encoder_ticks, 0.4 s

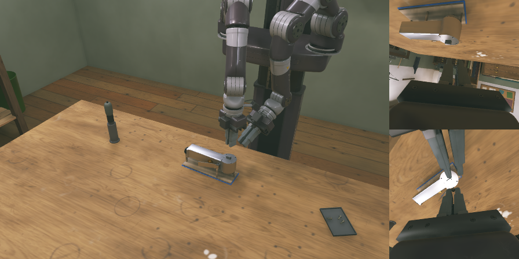R joints -24 55 21 77 0 26 50, 468 -6 181, 0 0 -100, 43 90 0, 8. L joints -24 44 69 81 0 -69 2, 423 25 162, 75 -34 -57, 40 92 -3, 12. Torso joints 877. Base. Camera 1330 327 861, -72 -40 -56, -48 88 -1
1771,2678,2291,2923,2043,2344,2619,8,1773,2546,2831,2971,2045,1263,2073,12,877,0,0,2048

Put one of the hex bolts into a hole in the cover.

1771,2670,2313,2905,2044,2348,2618,0,1772,2702,2580,3155,2046,1173,2072,12,879,0,0,2048
